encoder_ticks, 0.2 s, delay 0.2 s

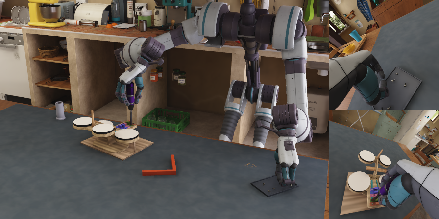R joints 65 62 -34 128 37 -107 82, 631 -370 954, 0 1 -100, 75 -66 -1, 25, tips 21 35 153, 34 78 154, 9 82 154. L joints 46 13 0 107 -3 -89 28, 753 330 789, 4 -2 -100, -88 -47 -3, 0, tips 24 -45 133, 27 -72 135, 8 -54 93. Torso joints 422. Base. Camera 2017 472 1547, -84 -41 -37, -44 90 0
2788,2749,1666,3506,2471,831,2980,25,21,35,153,34,78,154,9,82,154,2566,2196,2049,3270,2009,1031,2367,0,24,-45,133,27,-72,135,8,-54,93,422,0,0,2048

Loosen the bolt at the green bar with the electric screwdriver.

2772,2778,1677,3512,2494,900,2918,10,22,58,146,32,68,151,8,69,149,2566,2195,2048,3271,2009,1030,2367,0,24,-45,133,27,-71,135,9,-55,93,422,0,0,2048
